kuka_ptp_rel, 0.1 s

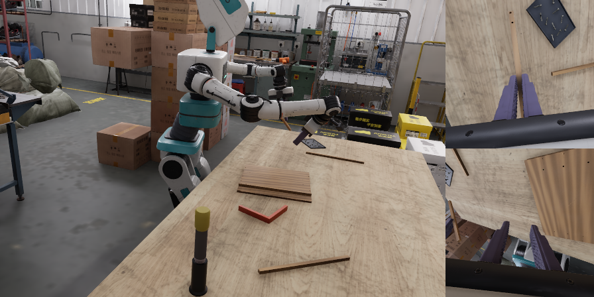R joints 74 40 -62 55 -68 106 46, 510 -234 186, -31 60 -74, -51 -76 -40, 40. L joints 76 51 -73 115 74 -89 138, 472 199 155, 24 -7 -97, 94 -22 25, 10. Torso joints 342. Base. Camera 295 -1782 678, -7 94 -35, 99 10 7

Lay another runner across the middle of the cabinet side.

R: PTP_REL {A1 -0.55, A2 -1.72, A3 0.81, A4 -2.24, A5 2.07, A6 -0.36, A7 1.63}
L: PTP_REL {A1 -0.96, A2 1.08, A3 1.72, A4 -0.06, A5 1.85, A6 2.94, A7 -0.49}
L: GRIP(0.0)
